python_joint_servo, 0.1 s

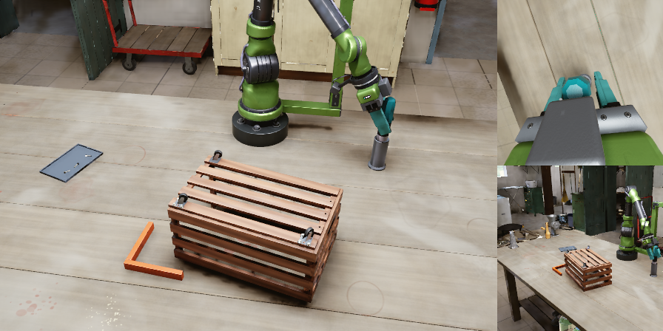R joints -26 -2 40 137 25 19 -45, 120 345 137, 9 50 -86, 99 -16 0, 52. Camera 1207 175 805, -78 -14 -61, -16 99 -1
arm.servo_j([-0.450, -0.034, 0.701, 2.389, 0.440, 0.338, -0.785])
arm.gripper.move(0.052)

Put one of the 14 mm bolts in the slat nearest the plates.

arm.servo_j([-0.449, -0.047, 0.696, 2.387, 0.446, 0.356, -0.799])
